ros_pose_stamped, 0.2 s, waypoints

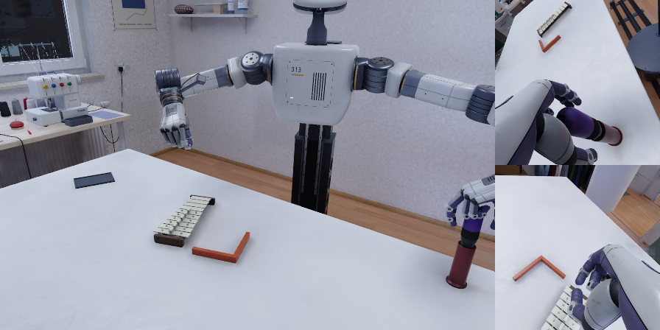R 520 -262 266, -11 30 -95, 94 34 0, 0, tips 17 37 106, 19 58 108, 6 44 74, -10 40 66, -22 39 59. L 508 490 179, -3 5 -100, 0 100 5, 69, tips 15 -5 124, 23 -89 126, 6 -89 126, -10 -41 68, -22 -40 59. Base. Camera 1380 239 617, -87 -32 -38, -35 94 1
right_pose: {position: {x: 0.5200, y: -0.2616, z: 0.2664}, orientation: {x: -0.568, y: -0.808, z: -0.092, w: 0.130}}
right_gripper: {position: 0.0000}
right_thumb: {thumb_x: 0.0173, thumb_y: 0.0367, thumb_z: 0.1062}
right_index: {index_x: 0.0187, index_y: 0.0577, index_z: 0.1077}
right_middle: {middle_x: 0.0062, middle_y: 0.0435, middle_z: 0.0740}
right_ring: {ring_x: -0.0100, ring_y: 0.0401, ring_z: 0.0660}
right_little: {little_x: -0.0215, little_y: 0.0390, little_z: 0.0591}
left_pose: {position: {x: 0.5082, y: 0.4899, z: 0.1791}, orientation: {x: 0.001, y: -1.000, z: -0.027, w: 0.014}}
left_gripper: {position: 0.0690}
left_thumb: {thumb_x: 0.0149, thumb_y: -0.0050, thumb_z: 0.1243}
left_index: {index_x: 0.0233, index_y: -0.0886, index_z: 0.1255}
left_middle: {middle_x: 0.0065, middle_y: -0.0893, middle_z: 0.1257}
left_ring: {ring_x: -0.0101, ring_y: -0.0413, ring_z: 0.0682}
left_little: {little_x: -0.0217, little_y: -0.0396, little_z: 0.0591}
base: {forward: 0.0000, left: 0.0000, turn_left: 0.000}

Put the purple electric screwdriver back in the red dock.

right_pose: {position: {x: 0.5200, y: -0.2618, z: 0.2664}, orientation: {x: -0.568, y: -0.808, z: -0.092, w: 0.130}}
right_gripper: {position: 0.0004}
right_thumb: {thumb_x: 0.0173, thumb_y: 0.0369, thumb_z: 0.1063}
right_index: {index_x: 0.0186, index_y: 0.0570, index_z: 0.1077}
right_middle: {middle_x: 0.0064, middle_y: 0.0435, middle_z: 0.0737}
right_ring: {ring_x: -0.0100, ring_y: 0.0401, ring_z: 0.0663}
right_little: {little_x: -0.0214, little_y: 0.0393, little_z: 0.0589}
left_pose: {position: {x: 0.5075, y: 0.4891, z: 0.2121}, orientation: {x: 0.001, y: -1.000, z: -0.027, w: 0.014}}
left_gripper: {position: 0.0741}
left_thumb: {thumb_x: 0.0149, thumb_y: -0.0020, thumb_z: 0.1243}
left_index: {index_x: 0.0233, index_y: -0.0908, index_z: 0.1255}
left_middle: {middle_x: 0.0065, middle_y: -0.0917, middle_z: 0.1257}
left_ring: {ring_x: -0.0101, ring_y: -0.0415, ring_z: 0.0675}
left_little: {little_x: -0.0216, little_y: -0.0396, little_z: 0.0592}
base: {forward: 0.0000, left: -0.0001, turn_left: 0.000}
